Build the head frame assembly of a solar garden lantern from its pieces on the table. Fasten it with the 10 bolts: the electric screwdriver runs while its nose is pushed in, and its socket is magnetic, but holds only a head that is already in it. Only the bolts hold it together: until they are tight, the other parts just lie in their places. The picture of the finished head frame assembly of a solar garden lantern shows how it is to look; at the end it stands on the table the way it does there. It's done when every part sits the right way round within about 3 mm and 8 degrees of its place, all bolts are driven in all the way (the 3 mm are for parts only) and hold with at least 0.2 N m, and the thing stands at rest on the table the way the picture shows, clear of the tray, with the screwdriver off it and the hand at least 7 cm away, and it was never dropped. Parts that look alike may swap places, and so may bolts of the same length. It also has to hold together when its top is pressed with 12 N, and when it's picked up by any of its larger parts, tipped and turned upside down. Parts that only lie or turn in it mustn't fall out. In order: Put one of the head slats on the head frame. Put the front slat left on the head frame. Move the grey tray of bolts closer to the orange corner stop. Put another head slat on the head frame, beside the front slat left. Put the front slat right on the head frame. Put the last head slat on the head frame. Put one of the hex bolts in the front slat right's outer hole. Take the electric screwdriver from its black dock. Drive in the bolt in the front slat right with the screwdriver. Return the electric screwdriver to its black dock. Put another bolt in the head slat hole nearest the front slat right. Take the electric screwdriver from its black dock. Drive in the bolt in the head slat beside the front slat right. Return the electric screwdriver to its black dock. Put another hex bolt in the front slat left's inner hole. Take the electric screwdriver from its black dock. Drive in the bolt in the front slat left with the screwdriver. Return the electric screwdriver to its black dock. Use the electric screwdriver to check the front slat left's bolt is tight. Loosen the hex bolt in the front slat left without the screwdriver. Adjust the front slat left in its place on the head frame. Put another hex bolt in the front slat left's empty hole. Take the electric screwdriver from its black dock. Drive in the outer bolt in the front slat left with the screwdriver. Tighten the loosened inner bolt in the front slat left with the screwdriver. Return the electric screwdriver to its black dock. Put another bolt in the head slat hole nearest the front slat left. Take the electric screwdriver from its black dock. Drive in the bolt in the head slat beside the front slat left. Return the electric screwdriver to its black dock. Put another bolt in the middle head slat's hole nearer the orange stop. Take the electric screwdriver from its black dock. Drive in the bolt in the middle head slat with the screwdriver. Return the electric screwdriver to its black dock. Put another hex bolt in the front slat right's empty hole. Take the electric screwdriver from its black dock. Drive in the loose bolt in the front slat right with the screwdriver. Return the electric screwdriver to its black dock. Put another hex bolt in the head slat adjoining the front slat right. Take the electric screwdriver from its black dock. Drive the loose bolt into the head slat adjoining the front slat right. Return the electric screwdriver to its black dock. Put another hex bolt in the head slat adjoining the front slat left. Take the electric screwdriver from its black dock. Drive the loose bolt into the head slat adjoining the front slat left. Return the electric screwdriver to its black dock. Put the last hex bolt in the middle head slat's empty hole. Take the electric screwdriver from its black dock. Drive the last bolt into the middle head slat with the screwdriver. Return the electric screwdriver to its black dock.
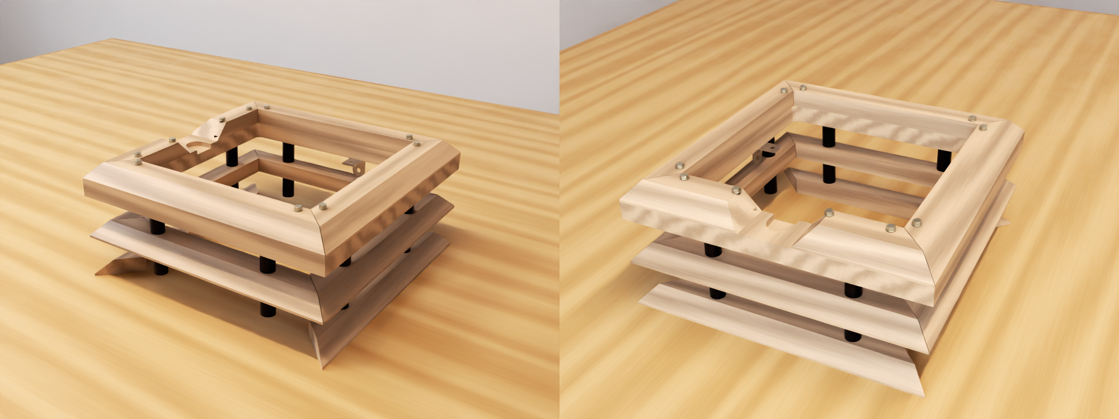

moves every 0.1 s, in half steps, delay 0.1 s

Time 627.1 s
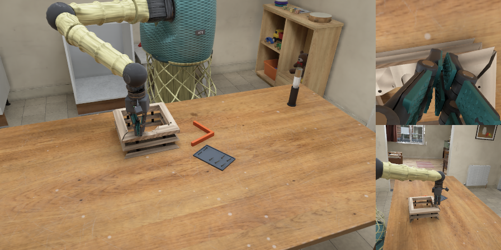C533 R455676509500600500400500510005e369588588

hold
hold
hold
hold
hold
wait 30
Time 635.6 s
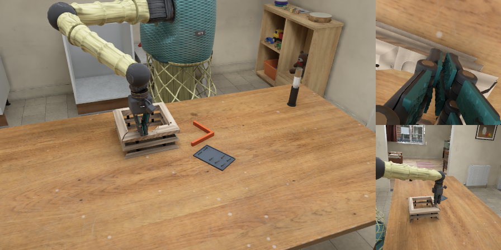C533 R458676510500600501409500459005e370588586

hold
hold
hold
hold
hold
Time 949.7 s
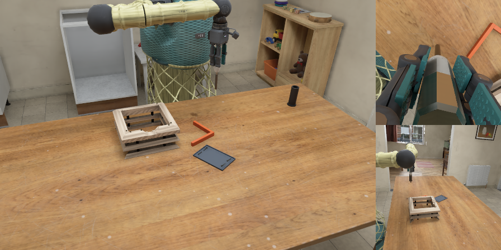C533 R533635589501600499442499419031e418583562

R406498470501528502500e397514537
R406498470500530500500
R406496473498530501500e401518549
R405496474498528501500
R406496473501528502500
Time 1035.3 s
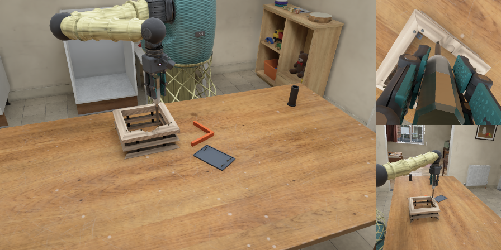C533 R472640521500600500424500435031e371597585

R503506497
R502506499
R503504500
R501502502
R501502502
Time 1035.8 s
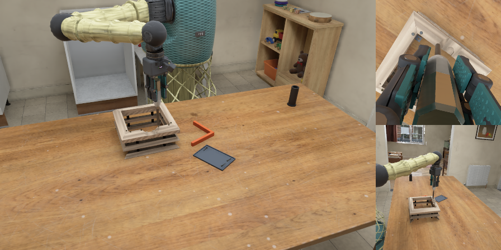C533 R473642520500600500424500435031e372598584

R501502502
R501504502
R501506502
R501506502
R501508502
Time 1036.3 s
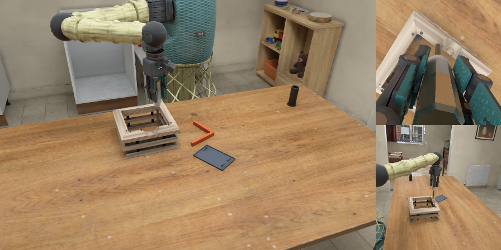C533 R473643520500600500424500435031e372598584

R501510502
hold
R502508499
R500508500
R501506502
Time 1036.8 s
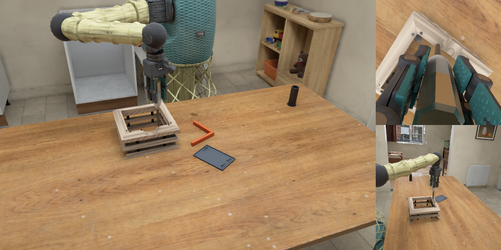C533 R473644520500600501424500435031e372598584

R501506502
hold
hold
hold
R501506502
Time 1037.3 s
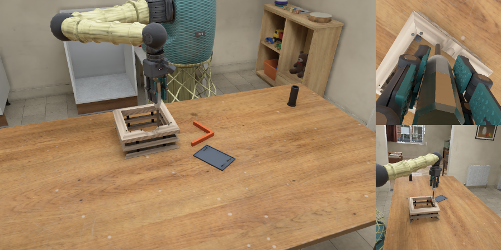C533 R473644520500600500424500435031e372598584

hold
hold
hold
R500506500
hold
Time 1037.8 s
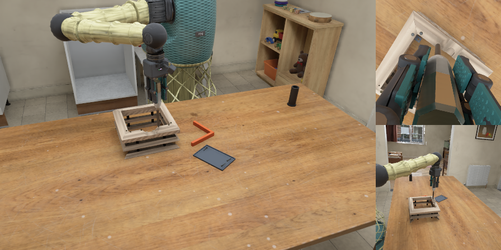C533 R473644520500600500424500435031e372598584

R503506500
R501506502
hold
R500506500
hold
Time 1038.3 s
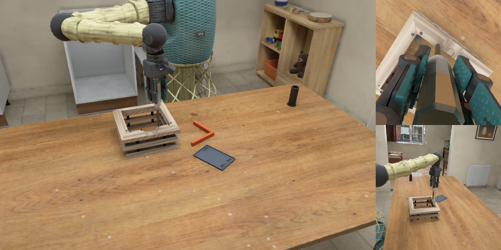C533 R473644520500600500424500435031e372598584

hold
hold
R501506502
R501508502
hold
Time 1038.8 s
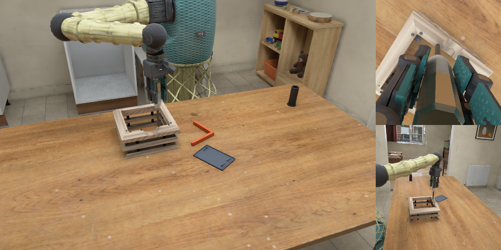C533 R473644520500600500424500435031e372598584

hold
hold
hold
hold
R501508502
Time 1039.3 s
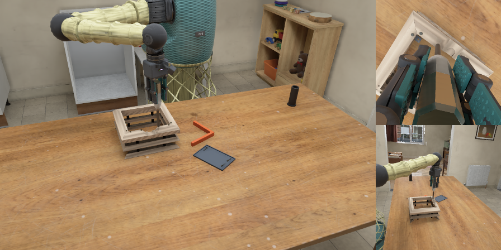C533 R473644520500600500424500435031e372598584

hold
hold
hold
hold
hold
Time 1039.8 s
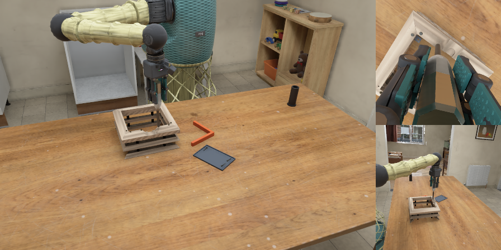C533 R473645520500600500424500435031e372598584

hold
hold
hold
hold
hold
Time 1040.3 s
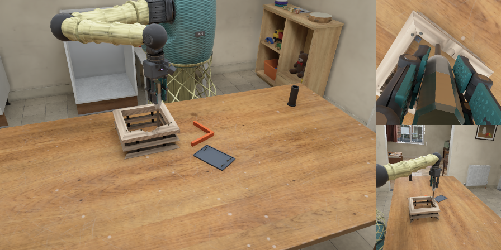C533 R473645520500600500424500435031e372598584

hold
R501508502
R500508500
R500508500
hold
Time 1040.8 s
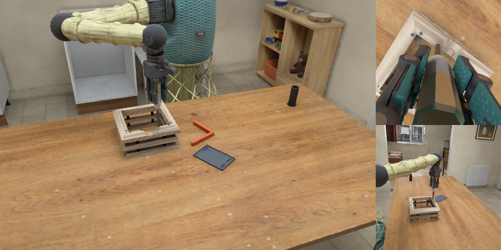C533 R473645520500600500424500435031e372598584

R500508500
R502508499
hold
hold
hold
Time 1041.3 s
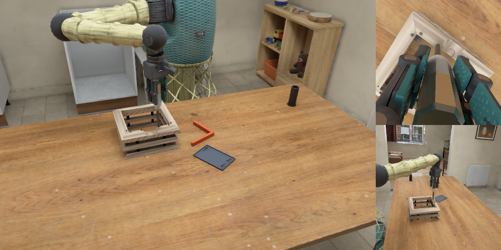C533 R473645520500600501424500435031e372598584

hold
hold
hold
R501508502
hold
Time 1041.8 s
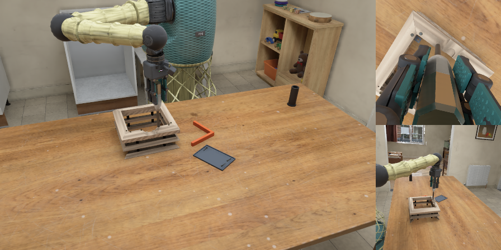C533 R473645520500600501424500435031e372598584

hold
R500508500
hold
hold
hold
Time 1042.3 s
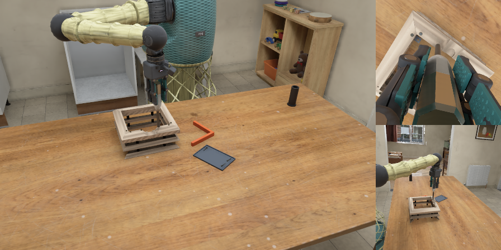C533 R473645520500600500424500435031e372598584

hold
R501508502
hold
R500508500
hold
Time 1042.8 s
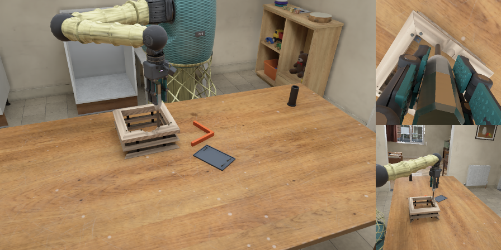C533 R473646520500600500424500435031e372598584

hold
Re498510501
R500510500
hold
hold
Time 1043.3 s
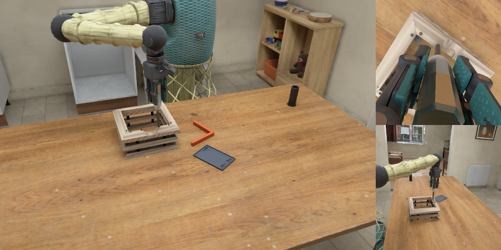C533 R473646520500600500424500435031e372599584

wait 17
R501506502
R501504502
R500500500
R500494500
R500488500
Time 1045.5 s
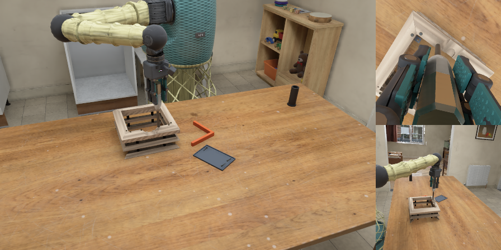C533 R473645520500600500424500435031e372599584

R500482500
R503468503
R508456507498498501500
R517462512498494501500
R531476519500490500500
